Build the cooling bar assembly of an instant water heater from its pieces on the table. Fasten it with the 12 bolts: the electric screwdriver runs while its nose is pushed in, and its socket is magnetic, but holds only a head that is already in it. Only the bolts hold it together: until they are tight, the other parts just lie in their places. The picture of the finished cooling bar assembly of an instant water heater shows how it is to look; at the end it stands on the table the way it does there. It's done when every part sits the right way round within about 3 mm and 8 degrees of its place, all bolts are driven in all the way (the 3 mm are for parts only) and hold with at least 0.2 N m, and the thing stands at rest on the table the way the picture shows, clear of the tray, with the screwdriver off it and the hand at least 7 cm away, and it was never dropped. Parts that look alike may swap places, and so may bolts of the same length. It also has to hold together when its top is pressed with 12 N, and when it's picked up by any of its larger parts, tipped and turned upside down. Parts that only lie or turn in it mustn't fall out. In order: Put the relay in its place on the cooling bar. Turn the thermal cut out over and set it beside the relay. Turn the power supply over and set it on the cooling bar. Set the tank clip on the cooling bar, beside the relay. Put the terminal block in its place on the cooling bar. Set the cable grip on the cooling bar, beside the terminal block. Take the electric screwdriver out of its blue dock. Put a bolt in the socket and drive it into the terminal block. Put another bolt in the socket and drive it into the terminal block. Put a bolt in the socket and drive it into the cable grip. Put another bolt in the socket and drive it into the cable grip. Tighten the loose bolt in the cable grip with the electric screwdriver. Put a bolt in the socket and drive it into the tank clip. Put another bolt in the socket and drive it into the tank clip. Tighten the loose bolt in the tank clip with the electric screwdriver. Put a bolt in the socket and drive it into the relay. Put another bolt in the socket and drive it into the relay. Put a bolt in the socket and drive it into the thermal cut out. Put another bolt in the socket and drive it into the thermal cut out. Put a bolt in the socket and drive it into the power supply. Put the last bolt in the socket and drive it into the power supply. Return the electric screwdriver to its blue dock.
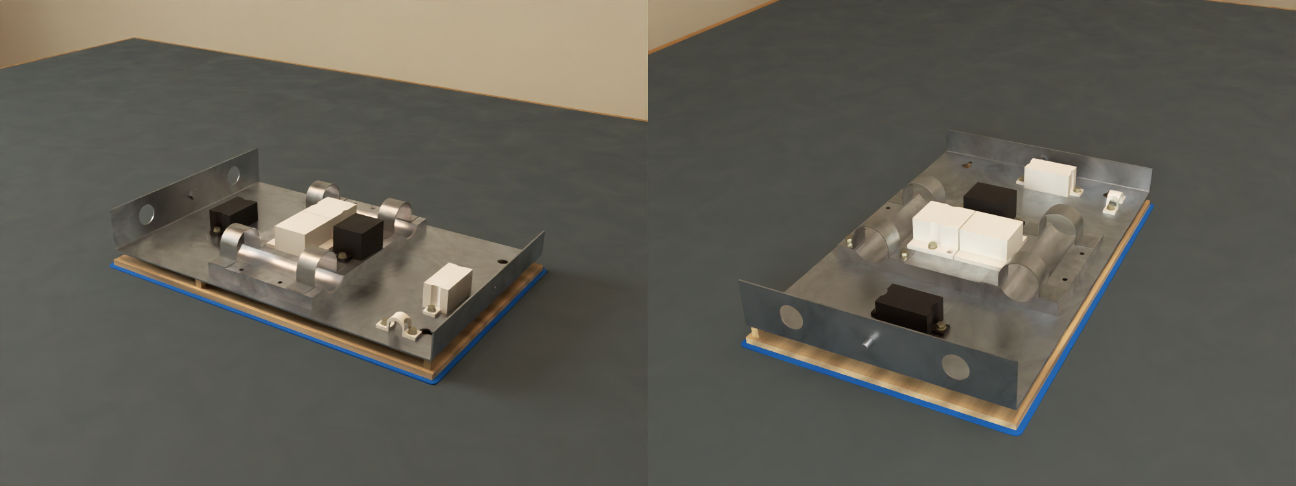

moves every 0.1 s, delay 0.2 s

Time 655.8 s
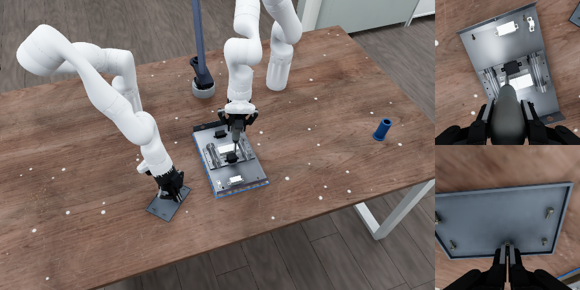C552 R466769401526595484553500585002e397630421 L521727444503600501400503502034e529610515

R500499500
R500495500 L500505501
R500491500
R500489500
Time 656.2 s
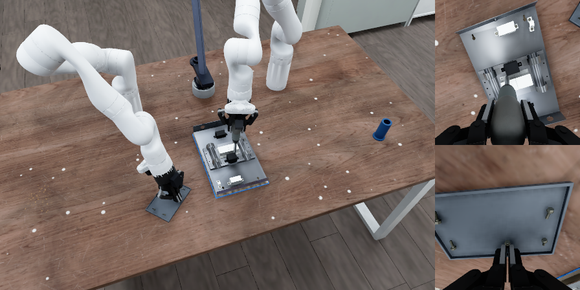C552 R466769401526595484553500585002e397630421 L521727444503600501400503502034e529610515

R500490500
R500494500
hold
hold
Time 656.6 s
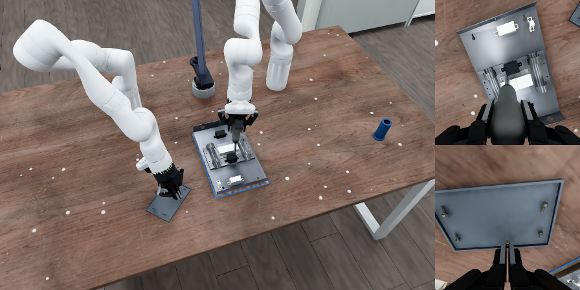C552 R466765401526595484553500585002e395629424 L521727444503600501400503501034e529610515

hold
hold
L500505501
hold
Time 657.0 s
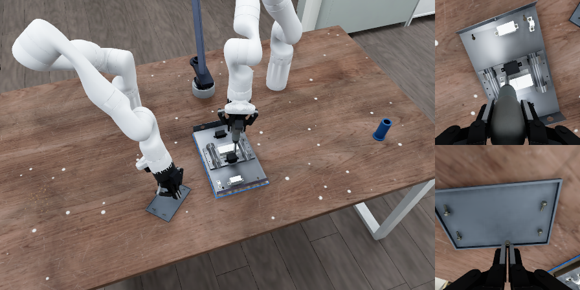C552 R466764401526595484553500585002e394629424 L521727444503600501400503501034e529610515

hold
hold
hold
L500505500
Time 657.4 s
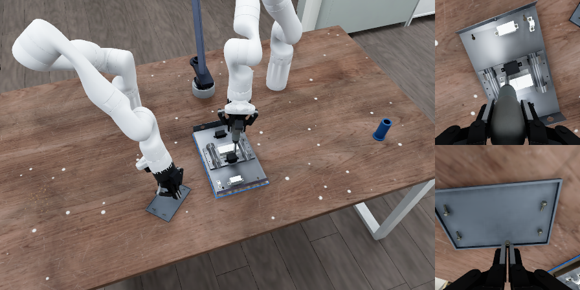C552 R466764401526595484553500585002e394629424 L521728444503600501400503501034e529610515

hold
hold
hold
hold
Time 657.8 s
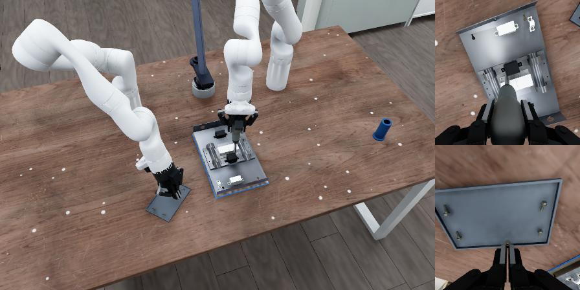C552 R466764401526595484553500585002e394629424 L521728444503600502400503501034e529611514

hold
hold
hold
hold
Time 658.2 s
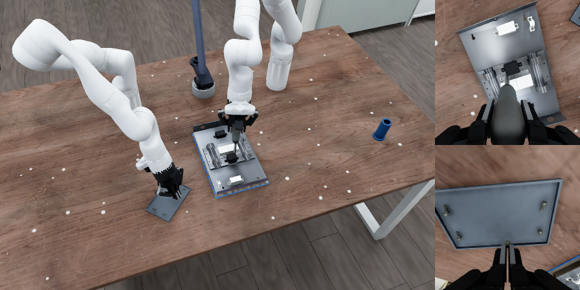C552 R466764401526595484553500585002e394629424 L521728444503600502400503501034e529611514

hold
hold
L500505500
hold
